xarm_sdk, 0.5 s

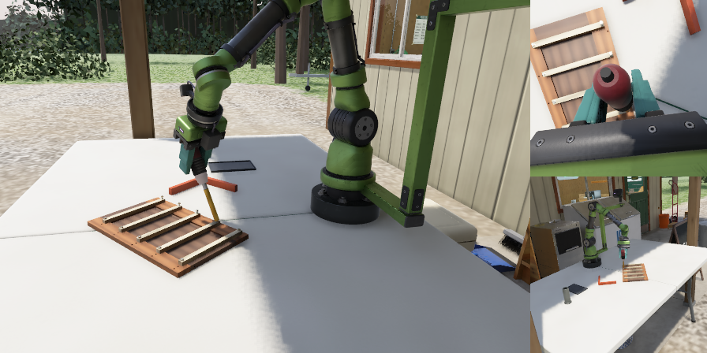R 366 -5 138, 16 -43 -89, -85 -52 9, 34. Camera 393 787 382, -22 -92 -33, -97 22 2
arm.set_servo_cartesian([366.0, -4.5, 138.4, 173.9, -26.9, -55.8])
arm.set_gripper_position(312)

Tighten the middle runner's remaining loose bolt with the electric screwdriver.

arm.set_servo_cartesian([370.1, -13.3, 154.4, 174.9, -34.6, -55.5])
arm.set_gripper_position(225)
